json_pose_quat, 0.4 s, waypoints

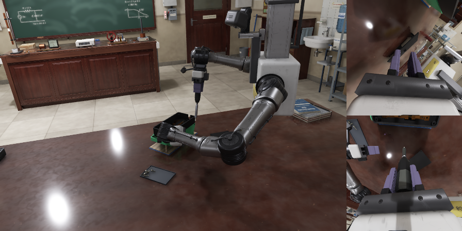R 393 93 322, 8 15 -99, -20 -97 -16, 29. L 441 277 118, -40 -69 -60, -1 -65 76, 21. Base. Camera 248 1432 779, 19 -89 -41, -98 -19 -6
{"right": {"position": [0.393, 0.093, 0.322], "rotation": [0.079, -0.991, 0.104, -0.034], "gripper": 0.029}, "left": {"position": [0.441, 0.277, 0.118], "rotation": [0.406, 0.890, -0.091, -0.184], "gripper": 0.021}, "base": [0.000, 0.000, 0.000]}

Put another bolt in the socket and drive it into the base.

{"right": {"position": [0.414, 0.075, 0.322], "rotation": [0.070, -0.992, 0.105, -0.027], "gripper": 0.000}, "left": {"position": [0.455, 0.290, 0.114], "rotation": [0.387, 0.888, -0.222, -0.110], "gripper": 0.018}}
